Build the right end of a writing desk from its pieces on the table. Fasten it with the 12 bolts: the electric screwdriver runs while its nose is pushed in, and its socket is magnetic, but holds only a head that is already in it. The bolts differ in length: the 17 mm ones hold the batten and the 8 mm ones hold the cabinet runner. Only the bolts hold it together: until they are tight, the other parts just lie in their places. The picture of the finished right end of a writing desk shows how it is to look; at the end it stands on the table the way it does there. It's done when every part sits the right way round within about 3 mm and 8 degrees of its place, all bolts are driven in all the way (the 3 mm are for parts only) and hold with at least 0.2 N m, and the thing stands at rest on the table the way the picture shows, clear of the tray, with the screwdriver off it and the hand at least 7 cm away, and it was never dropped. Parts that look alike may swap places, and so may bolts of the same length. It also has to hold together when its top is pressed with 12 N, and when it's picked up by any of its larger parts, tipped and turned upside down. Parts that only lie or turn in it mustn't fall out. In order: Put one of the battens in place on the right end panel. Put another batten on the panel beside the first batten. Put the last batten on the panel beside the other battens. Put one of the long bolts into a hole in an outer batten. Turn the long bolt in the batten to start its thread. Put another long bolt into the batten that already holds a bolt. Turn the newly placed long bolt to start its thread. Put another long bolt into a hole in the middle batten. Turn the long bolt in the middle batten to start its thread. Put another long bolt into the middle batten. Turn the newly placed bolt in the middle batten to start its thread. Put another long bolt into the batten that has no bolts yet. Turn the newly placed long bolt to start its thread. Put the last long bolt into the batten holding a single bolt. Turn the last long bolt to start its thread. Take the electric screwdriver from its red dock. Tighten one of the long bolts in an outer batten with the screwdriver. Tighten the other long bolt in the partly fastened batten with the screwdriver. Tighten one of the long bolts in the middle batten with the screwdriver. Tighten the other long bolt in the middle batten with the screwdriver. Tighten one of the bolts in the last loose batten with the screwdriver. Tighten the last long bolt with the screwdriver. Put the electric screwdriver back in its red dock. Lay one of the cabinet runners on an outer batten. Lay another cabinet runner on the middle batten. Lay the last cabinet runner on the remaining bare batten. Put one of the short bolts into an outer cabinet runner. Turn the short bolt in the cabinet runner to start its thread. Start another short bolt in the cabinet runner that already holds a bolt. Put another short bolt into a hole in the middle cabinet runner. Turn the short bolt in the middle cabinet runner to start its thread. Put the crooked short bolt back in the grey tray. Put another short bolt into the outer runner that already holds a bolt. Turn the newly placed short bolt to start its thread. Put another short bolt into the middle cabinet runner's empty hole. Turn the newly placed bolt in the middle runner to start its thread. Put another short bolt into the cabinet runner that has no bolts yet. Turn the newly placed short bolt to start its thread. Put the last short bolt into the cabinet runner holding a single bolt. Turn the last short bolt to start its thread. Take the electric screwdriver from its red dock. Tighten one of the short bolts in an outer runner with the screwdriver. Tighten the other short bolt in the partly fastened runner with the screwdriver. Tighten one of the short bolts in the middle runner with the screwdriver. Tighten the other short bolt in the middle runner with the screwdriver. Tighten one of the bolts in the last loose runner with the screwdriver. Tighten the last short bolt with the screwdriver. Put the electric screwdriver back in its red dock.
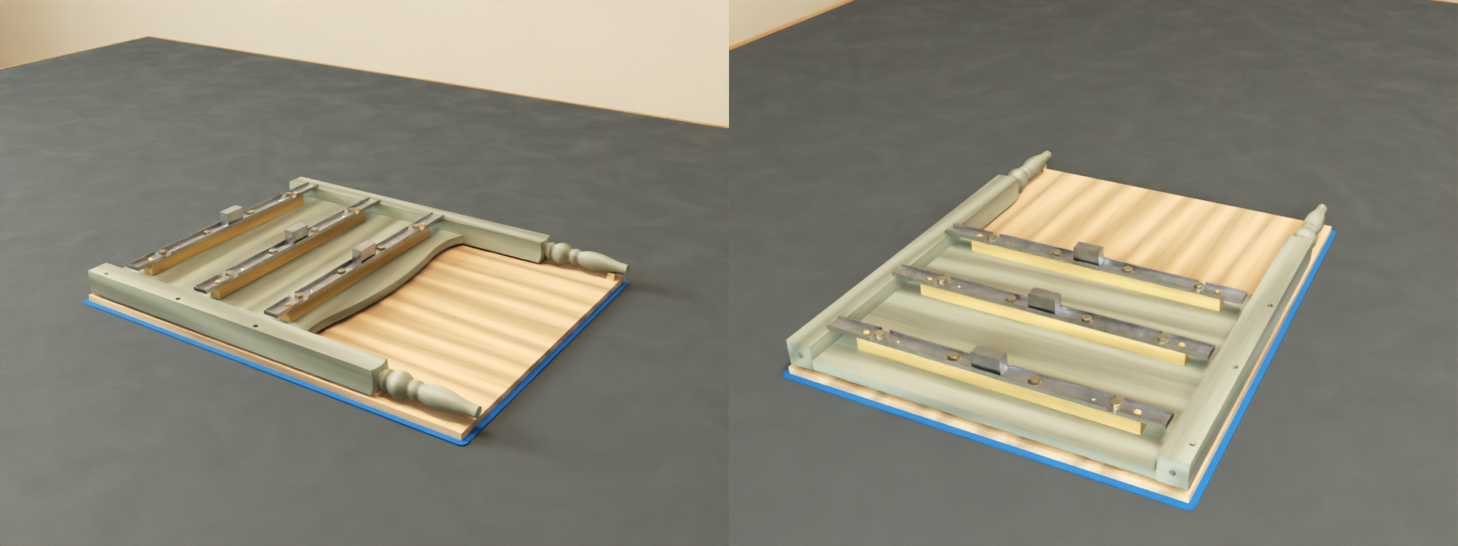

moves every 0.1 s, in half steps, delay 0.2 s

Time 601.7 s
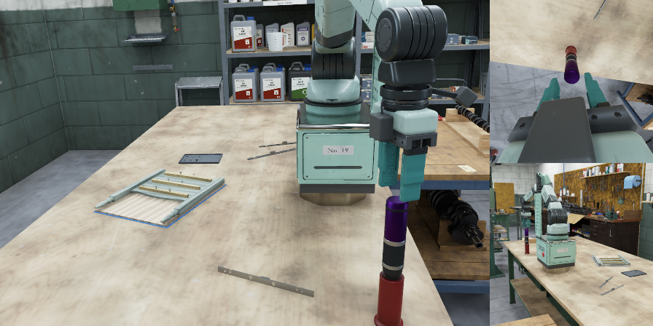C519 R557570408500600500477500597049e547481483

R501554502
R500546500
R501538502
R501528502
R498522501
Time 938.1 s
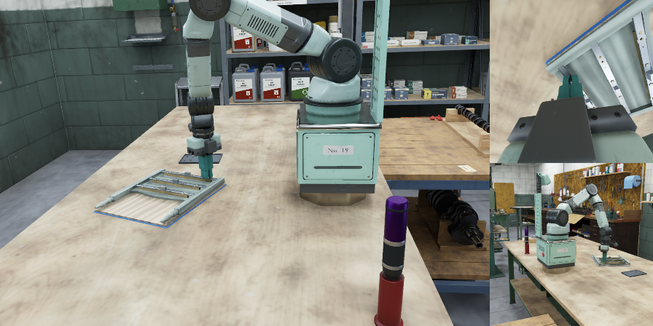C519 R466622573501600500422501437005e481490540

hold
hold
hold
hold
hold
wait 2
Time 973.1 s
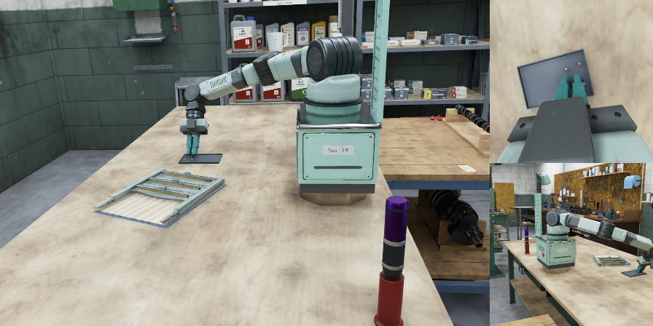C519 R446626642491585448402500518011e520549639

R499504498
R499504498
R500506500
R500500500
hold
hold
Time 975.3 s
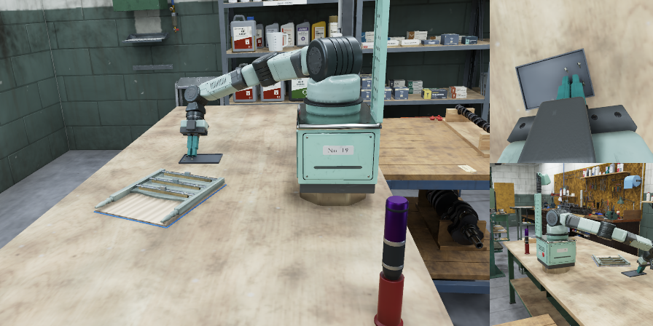C519 R446627642491585448402500518007e520550639

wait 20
R500498500
R500490500
R502482499500504500500
R500482500500516500500
R499486503500528500500
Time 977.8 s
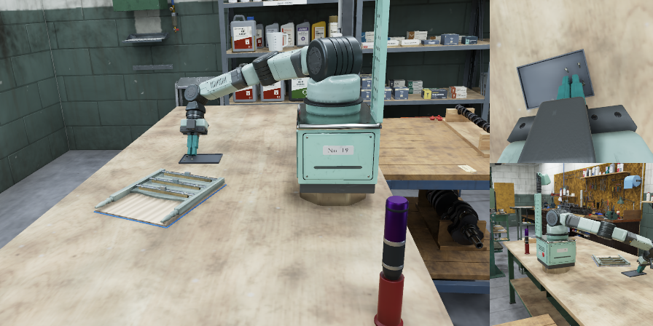C519 R446624642490585448402500520006e521548640

R499490503500540500500
R499494503500544500500
R500498504498544501500
R500502504498542501500
R500504504500536500500e538492510
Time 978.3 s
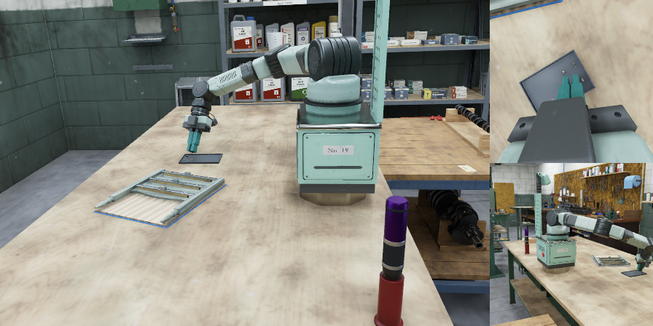C519 R445623643472585455416501554006e533543645

R499504503501530502500
R499506503501524502500
R499506503500518500500
R498506501500512500500
R500506500500510500500
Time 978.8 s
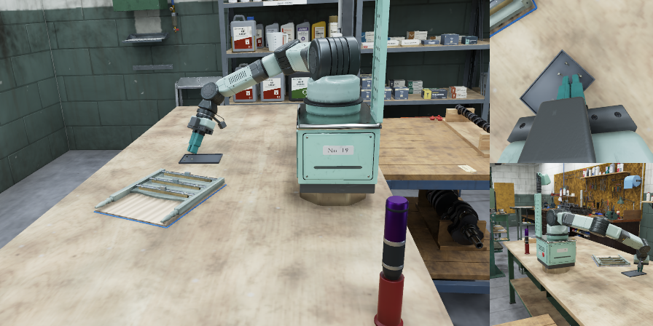C519 R445624643462585463431500572006e540541647

R502506499500508500500
R500504500500506500500
R501504502500504500500
R501504502
R500502500500502500500
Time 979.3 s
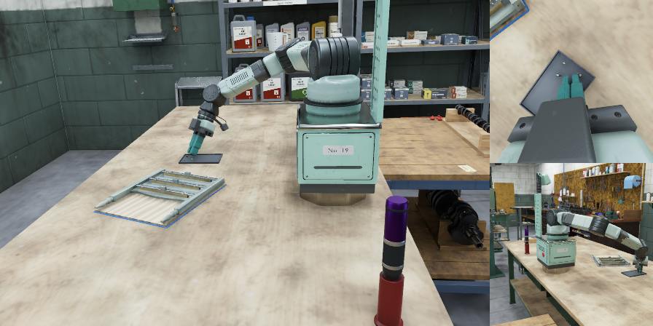C519 R445625643459585466436500576006e541540647

R500500500
hold
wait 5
R500502500
R500504500
R500504500
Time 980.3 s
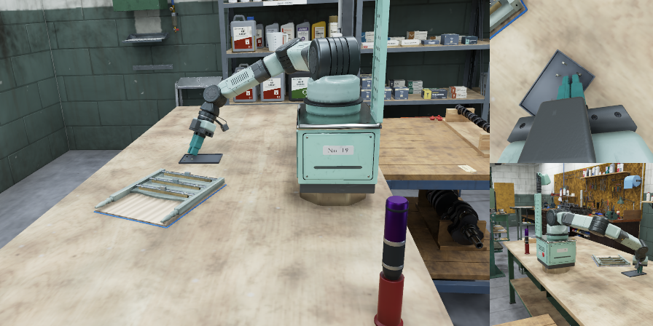C519 R445626643459585466436500577006e541540647

R500504500
R500504500
R498504501
hold
R500500500
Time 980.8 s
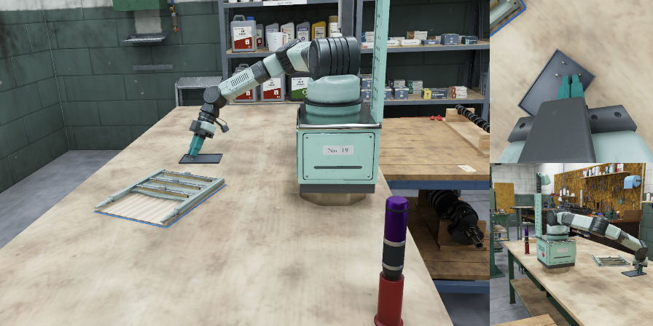C519 R445627643459585466436500577006e541541647

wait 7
R500500500500500500505
hold
hold
hold
hold
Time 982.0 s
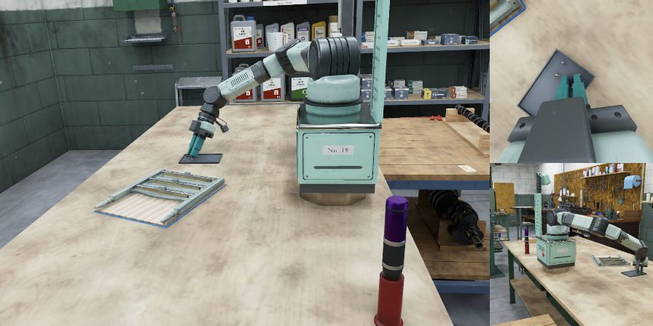C519 R445627643459585466436500577011e541541647

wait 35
R500492500
R500482500
R500470500
R500460500501500497500
R498458501502502495500
R497462499504502494500
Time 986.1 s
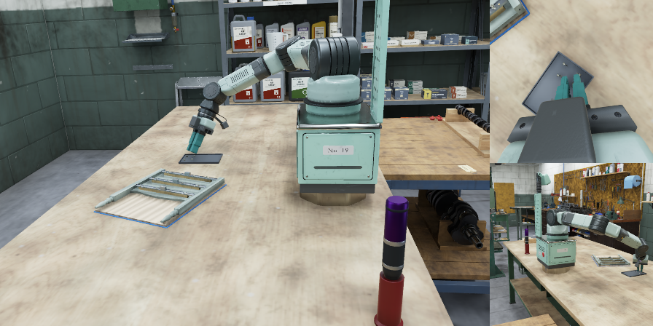C519 R445621644460585466436500577011e541536647

R500476500505502493500
R501488502507504492500
R501500502505502493500
R500508500505502496500
R500512500503502496500
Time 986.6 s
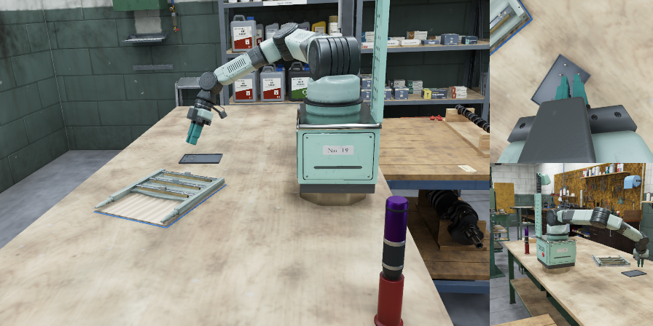C519 R445615644465589472438500579011e538528646

R500510500
hold
hold
R500500500
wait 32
R500500500500500500503
R504504503498500501500
R507510505495498504500
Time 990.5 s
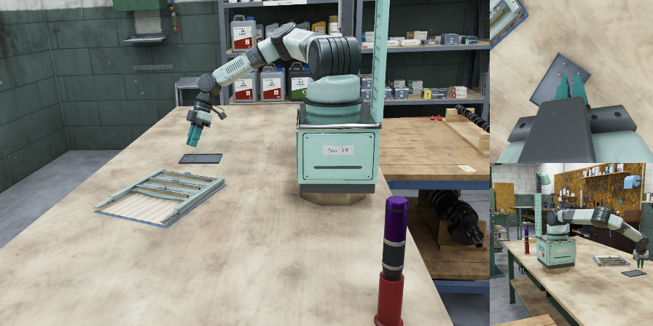C519 R445617644465590473439500579011e537528646

R508512507492498511495
R507512505487498515500
R504510505485496519495
R504508503481496525500
R500506500481496525500
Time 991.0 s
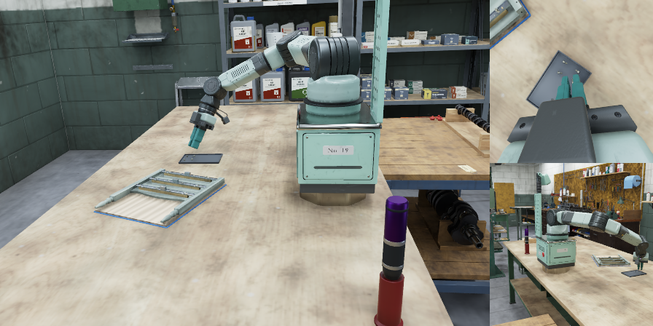C519 R447620645457583464437501578007e544538648

R503506501481496525500
R500504500482496522500
R500504500485498519497
R499502498488498517500
R502502499489498514500
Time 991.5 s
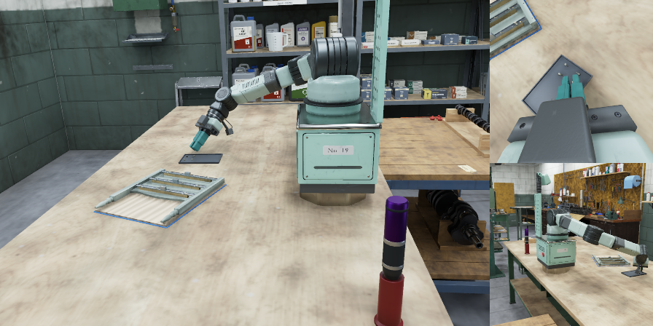C519 R447621645443565450434501575000e552555646

R502504499492498511500
R500504500495498507500
R501506502
R502510499498500501500
R502510499
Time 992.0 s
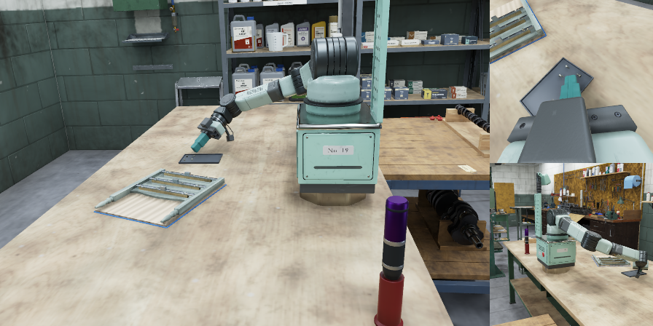C519 R447622645439557445433500574000e553562645

R500508500e496496500
R500504500
hold
hold
hold
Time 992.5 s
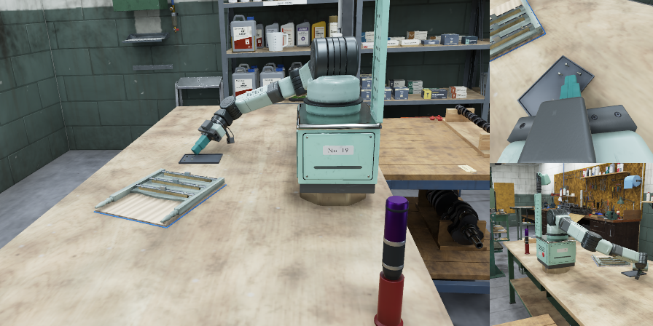C519 R447624645439556445433500574000e552562645

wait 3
R500502500
R498506501
R498508501
R498506501
R497502499
R496500497
R496500497
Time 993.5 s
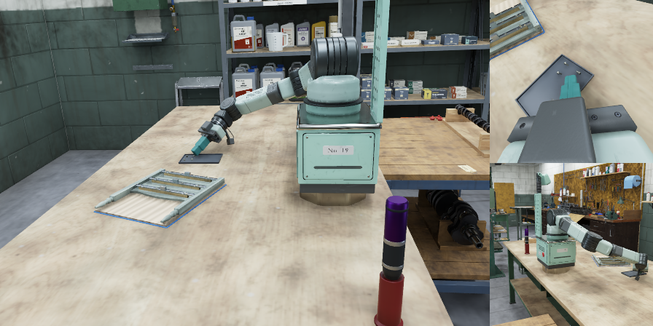C519 R447625645439556445433500574000e551562644

R496500497
hold
R499500498
R499500498
hold
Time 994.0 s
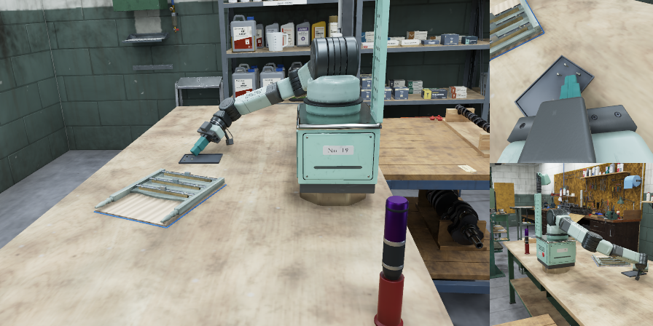C519 R446625645439556445433500574000e551562644

hold
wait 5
R500500500500500500511
hold
hold
hold
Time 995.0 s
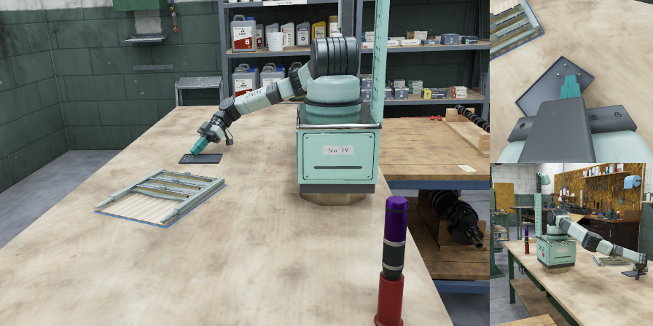C519 R446625644439556445433500574010e551562644

hold
R499500498
R498502496
hold
R499502498
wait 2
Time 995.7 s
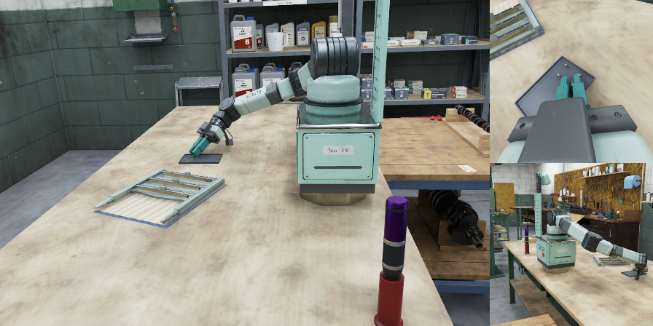C519 R446626644439556445433500574011e551563644

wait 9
R500500500500500500497
R500500500500500500509
hold
R500500500500500500497
R500500500500500500497
R500500500500500500497
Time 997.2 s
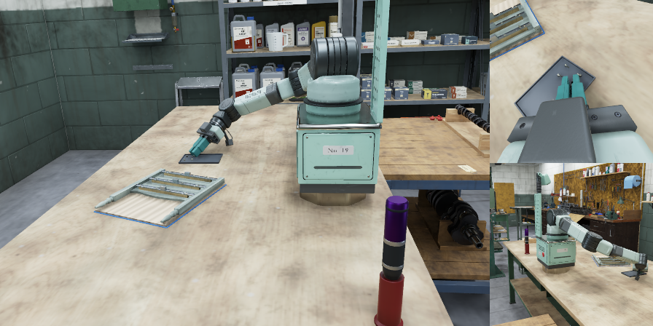C519 R446626644439556445433500574006e551563644

hold
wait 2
R500500500500500500496
R500500500500500500497
hold
R500500500500500500509
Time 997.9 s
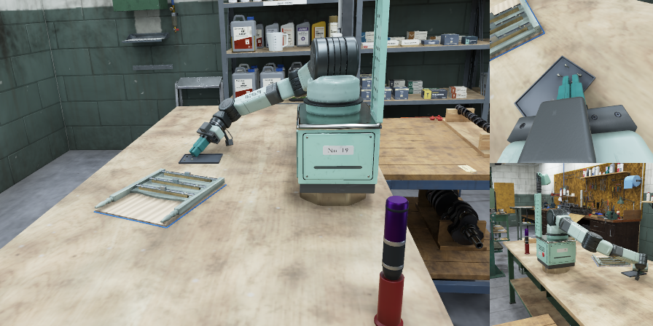C519 R446626644439556445433500574005e551563644

hold
hold
R500500500500500500509
hold
hold
hold
hold
hold
R500500500500500500507
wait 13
R500498500
R499490498
R499478498
R497464495505498496500
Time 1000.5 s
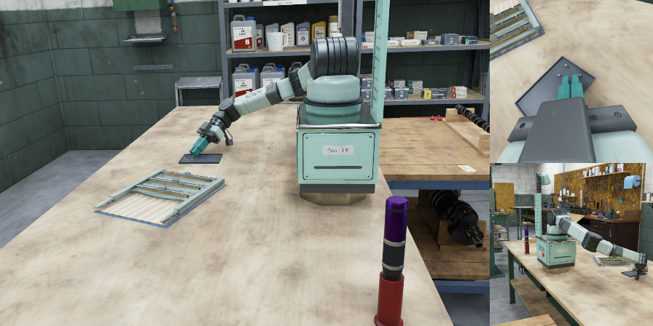C519 R446625644439556445433500574006e551562644

R493454486510494488500
R488450466517492481500
R484452443524490475500
R478460426526488472500
R471470414528488471500
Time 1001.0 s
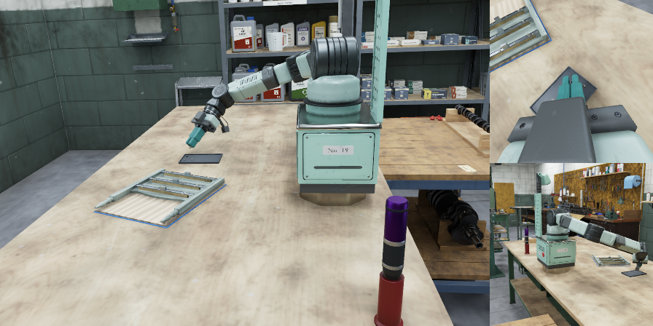C519 R444613637449570449429500571006e548543648

R470480410529488473500
R471488412528488475500e401408461
R470490410528488475500
R471492409530488474500
R471496409531488476500
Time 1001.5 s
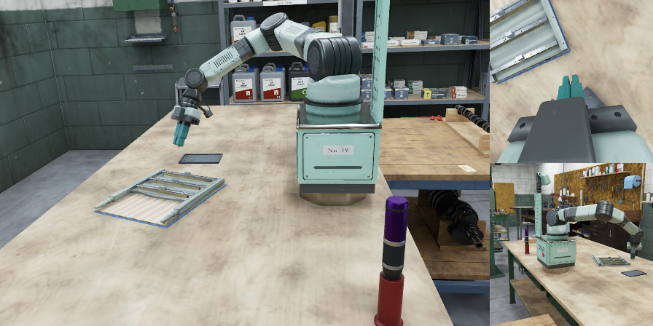C519 R435608611476592469421500562006e522515639

R471502408530488479500e392452410
R470508410530488479500
R471512418530490479500
R473516422529490482500e414502406
R479520434528492484500
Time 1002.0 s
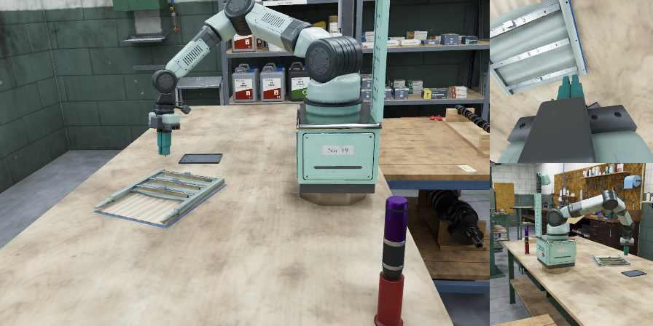C519 R428609587498600495415500553006e494503614

R483526446524492486500
R485524456521492488500
R491524467515494490500
R494522478513496494500
R497520488511496495500
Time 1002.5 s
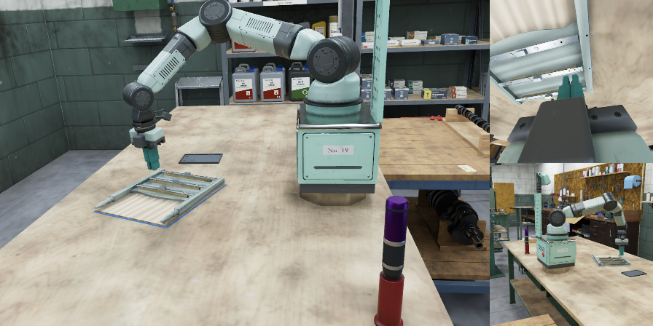C519 R424615575508599514412500548006e480508594

R496516493507498496500
R498512496505498497500
R499508498
R501506497502500499500
R500502500
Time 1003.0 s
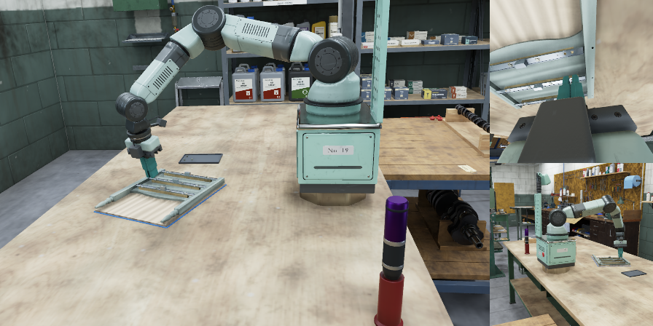C519 R424619573510597521411500546006e476512588

R500500500
hold
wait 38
R504502503
R506504504
R507504501
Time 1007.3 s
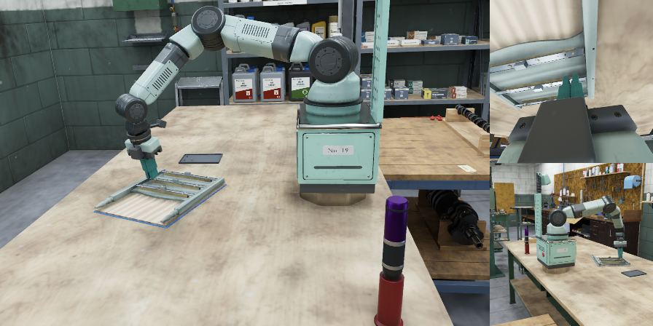C519 R424619573511597521411500546006e476512588

R505502502499500498500
R504502503
R503504501
hold
hold
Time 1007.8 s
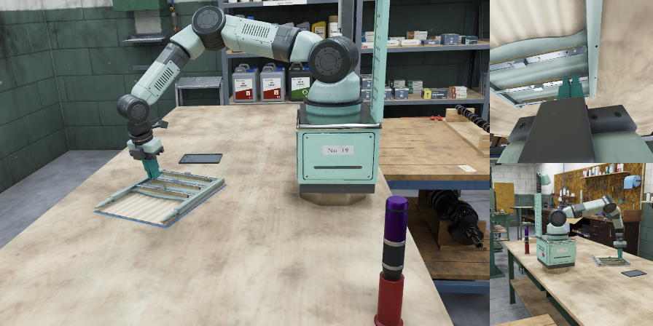C519 R425620573511597521411501546006e476512589

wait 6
R500502500
hold
R500502500
R500502500
hold
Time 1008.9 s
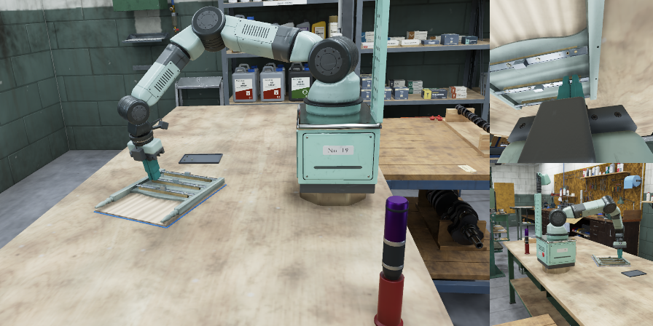C519 R425621573511597521411501546006e476512589

R502502499
R502502499
R500504500
hold
R500500500
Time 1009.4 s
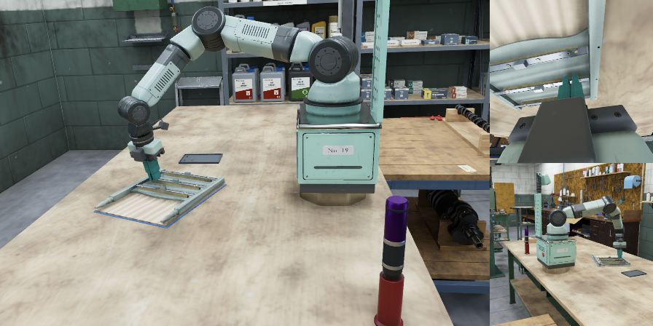C519 R425621573511597521411501546006e476513589

hold
hold
hold
hold
hold
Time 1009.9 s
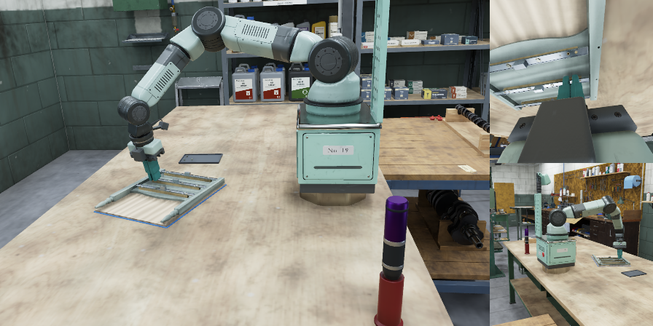C519 R425621573511597521411501546006e476513589

hold
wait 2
R498500501
R493498504
hold
hold
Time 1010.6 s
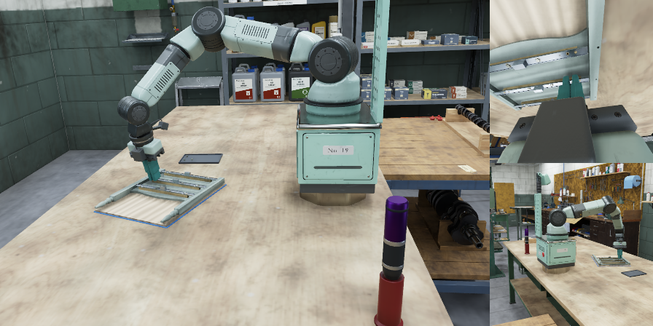C519 R425621574511597521411501546006e476513589

R500502500
hold
R500504500
R500504500
R500504500
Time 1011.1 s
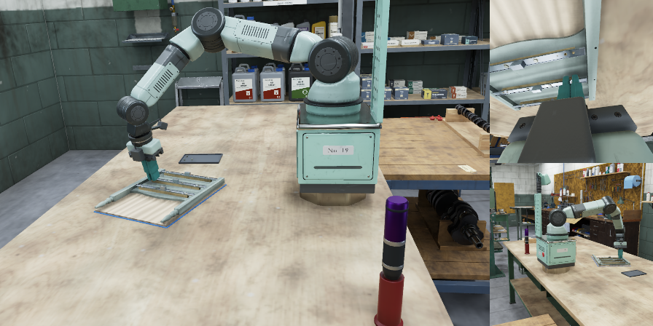C519 R425621574511597521411501546006e476513589

R500504500
hold
R498502501
R498502501
R500502500
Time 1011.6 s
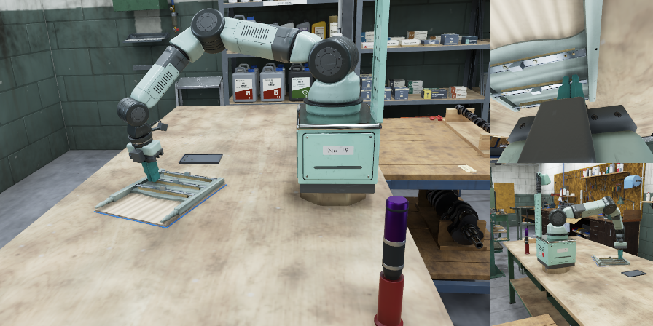C519 R424622574511597521411501546006e476514588

hold
R500504500
hold
R500500500
hold
hold
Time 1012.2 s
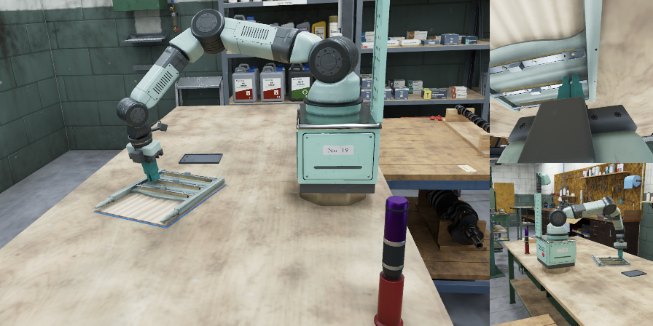C519 R424622574511597521411501546006e476514588

hold
hold
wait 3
R500500500500500500515
R500500500500500500508
hold
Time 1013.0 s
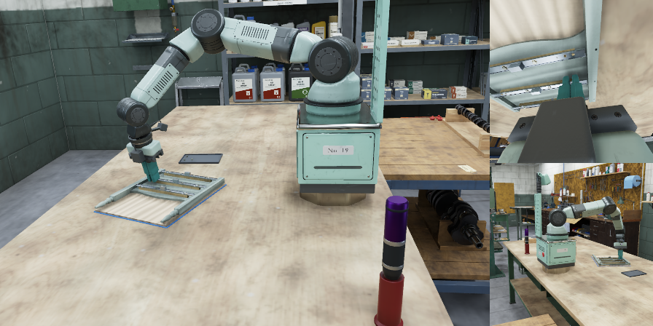C519 R424622574511597521411501546006e476514588

hold
hold
hold
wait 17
R500500500500500500505
R500498500495500504500
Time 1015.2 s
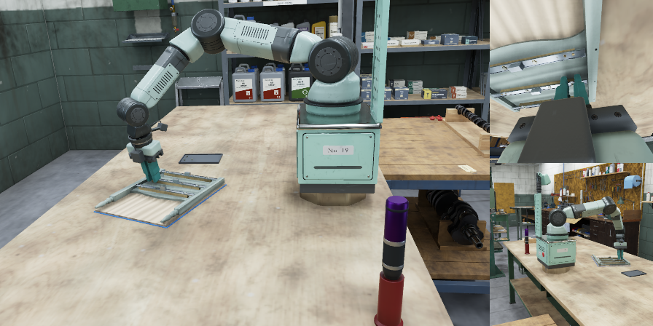C519 R424622574511597521411501546014e476514588

R501496502490500507500
R502496504484500508500
R502496504478498511500
R504496507478486511500
R503496505482468509500
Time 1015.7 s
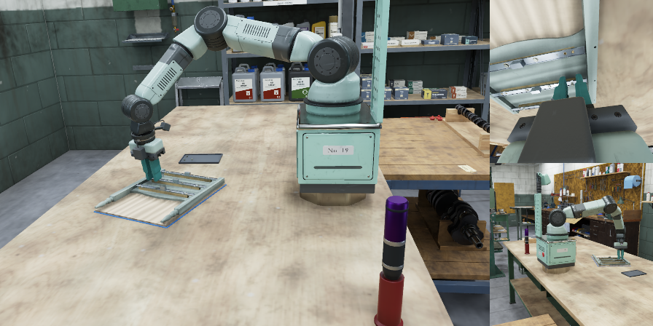C519 R425621575504600508410500544019e479512596

R503498505487448504500
R504500503494430501500
R501500502498420501500e510518524
R501500502498416501500
R501502502500412500500
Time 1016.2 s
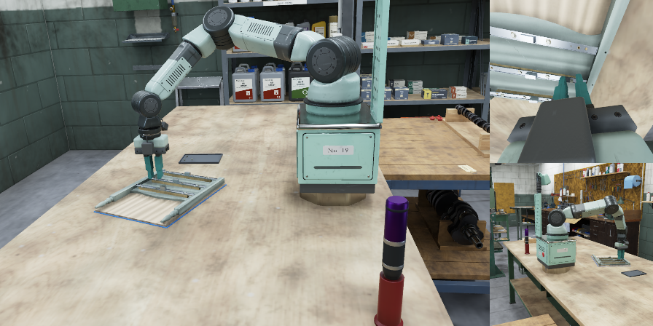C519 R425621576500600500401500488019e484513605

R501500502500412500500
R500502500500418500500e504518513
R500502500500422500500
R500502500500440500500
R500502500500458500500
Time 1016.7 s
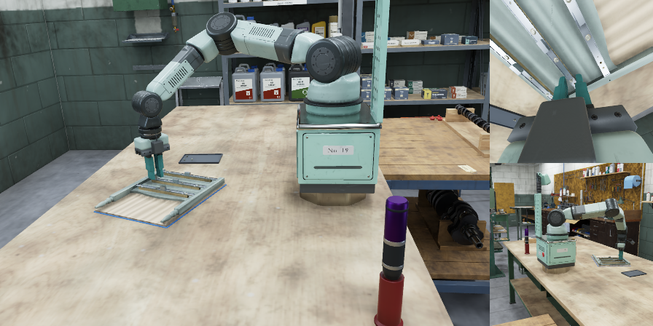C519 R425621576500600500432500427019e485518609

R499502498500480500500
R499500498500494500500
hold
hold
hold
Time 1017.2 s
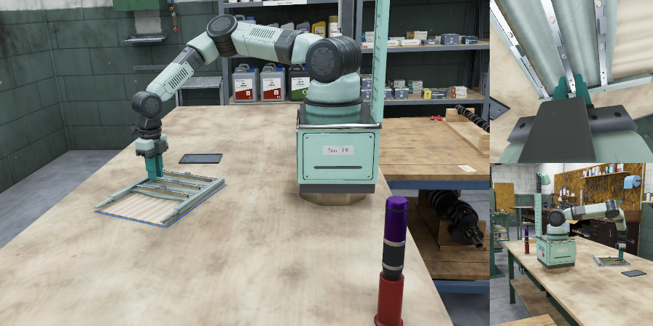C519 R425622576500600500447500415019e485519609

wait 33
R501502502
hold
hold
hold
hold
hold
hold
hold
R500500500500500500497
hold
hold
R500500500500500500497
hold
